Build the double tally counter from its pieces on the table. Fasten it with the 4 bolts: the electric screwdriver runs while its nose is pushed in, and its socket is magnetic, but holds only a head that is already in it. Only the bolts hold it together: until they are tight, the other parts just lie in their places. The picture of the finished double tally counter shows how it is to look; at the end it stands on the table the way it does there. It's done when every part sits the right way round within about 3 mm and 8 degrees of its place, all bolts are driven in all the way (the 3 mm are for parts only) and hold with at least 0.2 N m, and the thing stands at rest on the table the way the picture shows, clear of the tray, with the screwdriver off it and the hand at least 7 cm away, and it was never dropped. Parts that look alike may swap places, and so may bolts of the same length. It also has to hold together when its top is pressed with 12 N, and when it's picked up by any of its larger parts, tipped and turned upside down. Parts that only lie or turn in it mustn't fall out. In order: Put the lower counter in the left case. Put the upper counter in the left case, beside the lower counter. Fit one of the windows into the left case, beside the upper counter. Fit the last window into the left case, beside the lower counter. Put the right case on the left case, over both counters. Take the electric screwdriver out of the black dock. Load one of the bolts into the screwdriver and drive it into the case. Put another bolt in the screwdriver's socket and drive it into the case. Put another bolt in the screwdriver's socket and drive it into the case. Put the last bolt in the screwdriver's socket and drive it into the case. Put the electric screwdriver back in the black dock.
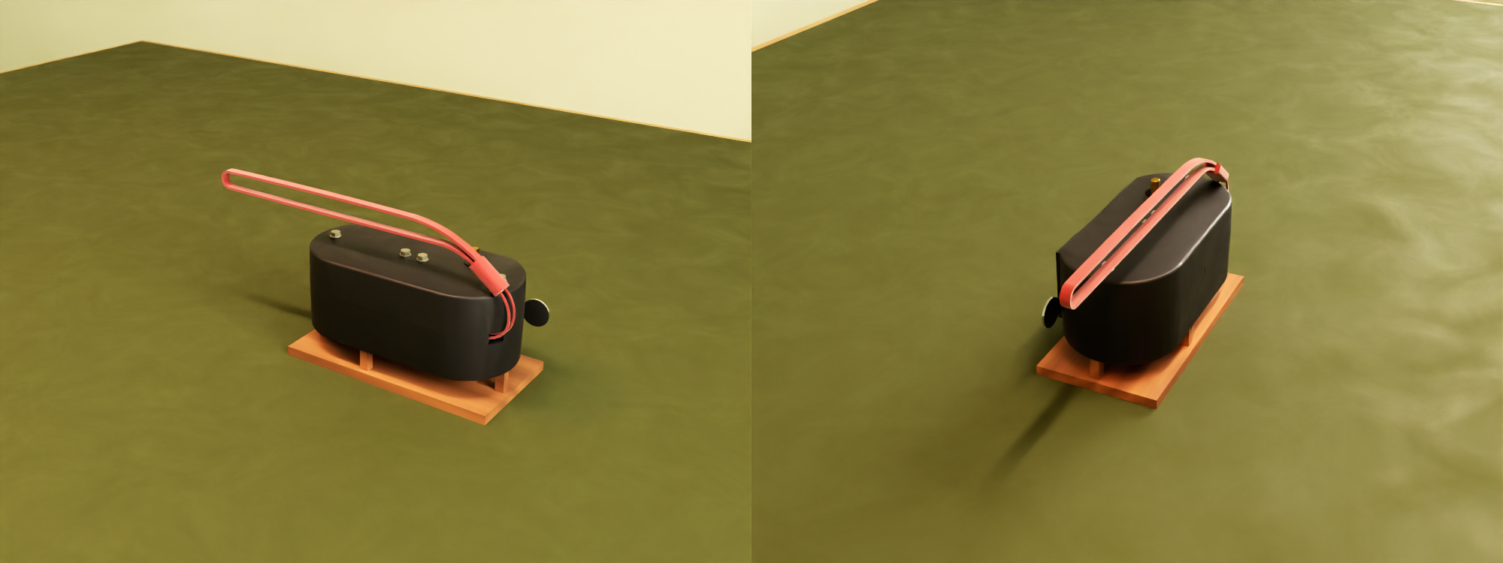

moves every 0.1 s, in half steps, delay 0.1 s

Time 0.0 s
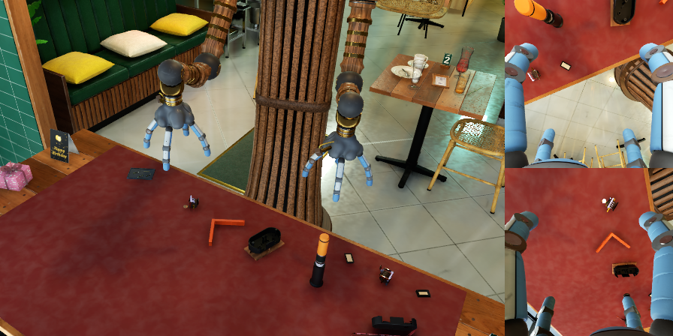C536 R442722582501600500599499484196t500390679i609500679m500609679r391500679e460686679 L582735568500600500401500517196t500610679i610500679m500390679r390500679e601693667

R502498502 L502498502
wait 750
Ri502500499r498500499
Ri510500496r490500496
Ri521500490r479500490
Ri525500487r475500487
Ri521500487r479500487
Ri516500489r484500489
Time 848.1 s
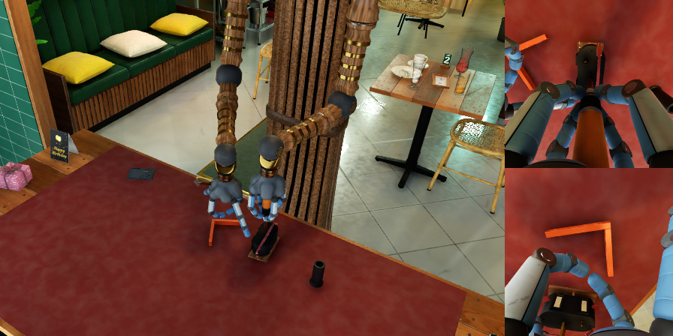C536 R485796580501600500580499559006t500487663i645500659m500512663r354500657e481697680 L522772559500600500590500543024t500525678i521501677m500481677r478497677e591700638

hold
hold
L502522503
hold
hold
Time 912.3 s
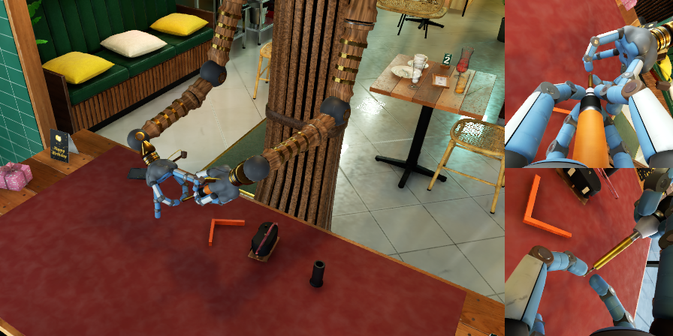C536 R444775572560563450451479415013t500483663i643500661m499516662r356500660e466694682 L465754561435567535433427516025t500525679i521501677m499481678r478497677e581695614

R486478539i503500497r497500497
R478472553502502499500 Lm501535475
R471482569514512496500
R464498580527522495500 L504498502
R458514581538534494500 L511498503498498497500
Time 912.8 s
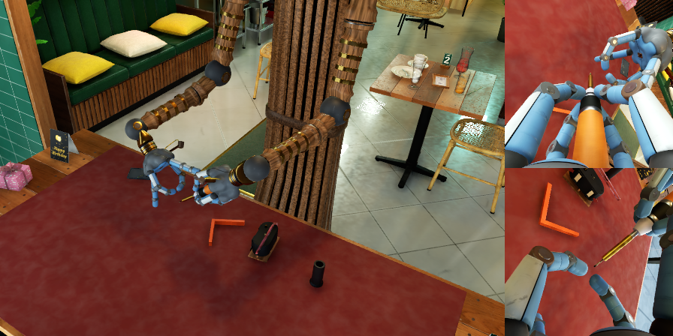C536 R438771584558564450447483417012t500484663i643500660m499516662r357500660e471697689 L465754562435567535433427516025t500525679i521501678m499481678r478497677e581695614

R455524580546542491500i504500496 L522496501495498491500
R456528582547546493500 L540492501492500486500
R457530584546550496500t500503500i503500497m501498501r497500497 L556490504490500480500
R458534586545552497500t500502499i502500498m501498499r498500498 L575490504486500473500
R459536587543552498500t500507495i499500500m500489493r501500500 L589490505482500466500
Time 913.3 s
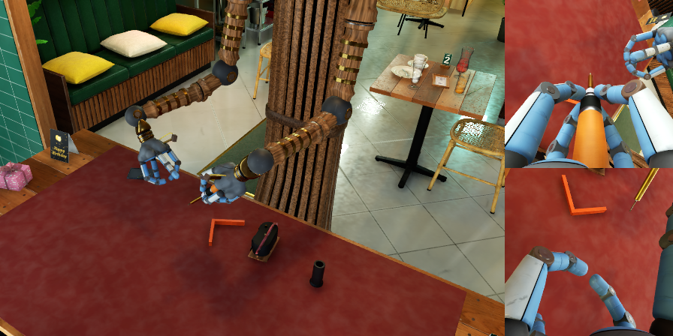C536 R425778607544579459418517444012t500484663i643500660m500515663r357500660e478699695 L473754562441575531426435519025t500525679i521501678m499481678r478497677e584696619

R458536586541554499500t500512491i496500503m500482486r504500503 L596492508482502462500i467499477
R457534584539554500500t500511492i494500505m500483487r506500505 L596494508481502460500
R456534582539556503500t500506496i494500504m500491494r506500504 L598498504481500460500
R454532579535558505500t500495505i511500491m500507506r489500491 L599498502481500460500
R452532580533560508500i511500491r489500491 L600498501481500460500
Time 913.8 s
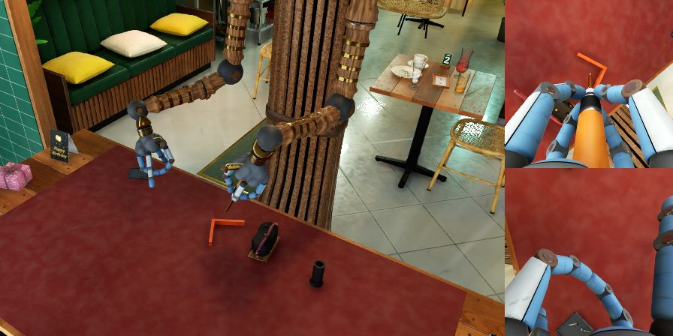C536 R413788630528592472404530501000t500492658i634500668m500506657r366500667e482699699 L500753562470594515410467527025t500525679i521501678m499481678r478497677e588699631

R453534582531560509500i510500491m500506505r490500491 L597500503482500462500
R456536582531560509500t500499501 L582510505485500467500
R456536582529560510500i502500498r498500498 L561520505489500474500
R458534578527560514500i503500497r497500497 L535530505494500485500
R462536574523556514500i503500497r497500497 L514534501
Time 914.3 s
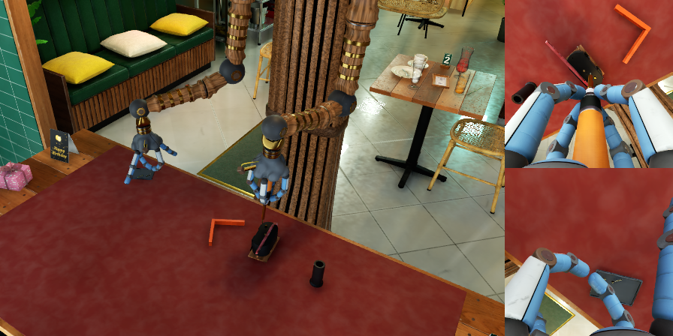C536 R399798653511599489421515559006t500487663i641500662m500512663r358500661e484699700 L523756562499600500404499530025t500525679i521501677m499481678r478497677e591700641

R474544555516540511500i505500496r495500496 L506528499
R484546533510524508500i505500496r495500496 L503516501
R493538516504510507500 L501508502
R499528505 L501504502
R501514502501500502500
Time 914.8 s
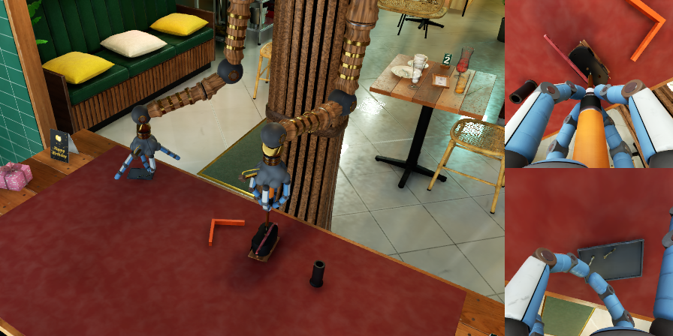C536 R392810666501600500444501583006t500487663i645500659m500512663r355500658e482699700 L525763562502600499405502530025t500525679i521501677m499481678r478497677e592700642

L504500500
hold
L503498501
hold
hold
hold
